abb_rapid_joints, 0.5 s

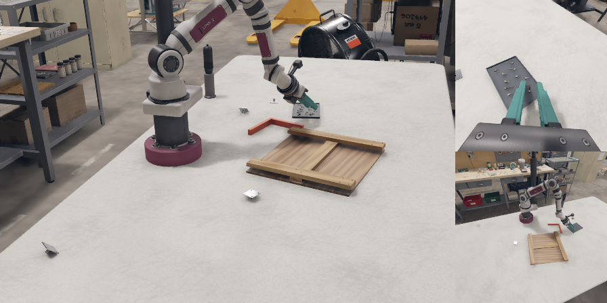R joints -45 50 114 149 41 -3, 342 411 801, 38 66 -65, 87 -49 0, 22. Camera 624 -1317 1419, -30 86 -41, 95 31 -4
MoveAbsJ [-45.0,50.1,114.3,148.6,40.5,-3.4], vmax, fine, tool0;
g_MoveTo 22.2;

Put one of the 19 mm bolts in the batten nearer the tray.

MoveAbsJ [-45.0,52.9,113.3,148.3,42.9,-4.8], vmax, fine, tool0;
g_MoveTo 12.2;
